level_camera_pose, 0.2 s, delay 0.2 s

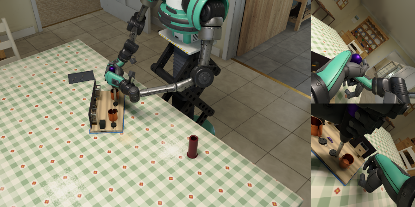R -226 1004 1405, -1 100 0, -95 -1 -32, 4, tips 17 33 106, 18 61 108, 7 43 74, -10 40 66, -21 39 59. L -216 861 1357, -5 -9 99, 99 13 6, 0, tips 35 -64 103, 20 -37 69, 5 -35 69, -9 -31 65, -21 -30 63. Base. Camera 1069, 0 63 77, 100 1 0
R444751601499600500405499468004t500500500i500500500m500500500r500500500l500500500 L446715589495491599599513506000t500500500i500500500m500500500r500500500l500500500 B500500500

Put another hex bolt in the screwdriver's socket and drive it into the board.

Rm499500500 L446716589495492600599513506000t499499499i502491488m500493488r499490488l500490486
